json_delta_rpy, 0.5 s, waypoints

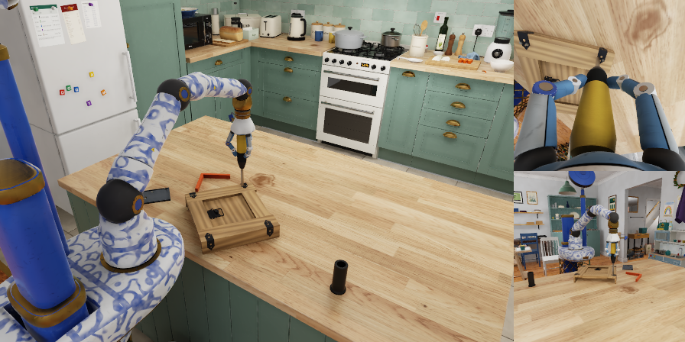R 651 68 207, -1 0 -100, 60 -80 0, 29, tips 0 -29 146, 18 10 145, -16 10 145. Base. Camera -387 -743 868, 71 51 -49, 58 -81 0

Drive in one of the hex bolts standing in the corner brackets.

{"arm": {"position": {"x": -1.6, "y": -1.2, "z": -4.0}, "rotation": {"roll": -0.2, "pitch": 0.2, "yaw": 0.0}, "grip": 0.11, "thumb": {"thumb_x": 0.0, "thumb_y": 32.2, "thumb_z": -16.7}, "index": {"index_x": -31.3, "index_y": -22.6, "index_z": -26.9}, "middle": {"middle_x": 29.9, "middle_y": -24.8, "middle_z": -27.8}}, "base": {"forward": 0.1, "left": 0.0, "turn_left": 0.0}}
